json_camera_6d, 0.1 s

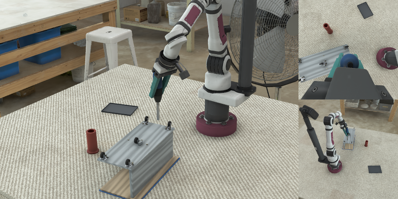R 26 -25 1582, -24 70 67, 78 -27 57, 33. Camera 887, -3 -91 -41
{"arm": {"position": [0.026, -0.025, 1.582], "rotation": [-0.577, -0.660, 0.480, 0.779, -0.270, 0.566], "gripper": 0.033}}

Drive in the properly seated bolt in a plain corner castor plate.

{"arm": {"position": [0.046, -0.022, 1.571], "rotation": [-0.654, -0.628, 0.421, 0.705, -0.305, 0.641], "gripper": 0.023}}
